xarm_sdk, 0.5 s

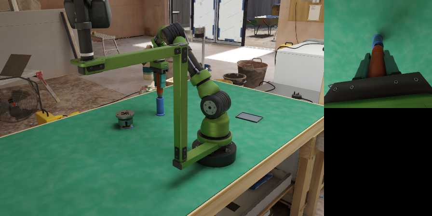R 464 -140 163, 0 0 -100, 100 -3 0, 33. Camera -605 806 596, 69 -62 -37, -67 -74 -3
arm.set_servo_cartesian([463.8, -140.4, 163.5, -179.9, 0.2, 88.3])
arm.set_gripper_position(297)

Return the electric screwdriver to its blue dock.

arm.set_servo_cartesian([463.7, -140.5, 156.5, -179.9, 0.2, 88.2])
arm.set_gripper_position(3)
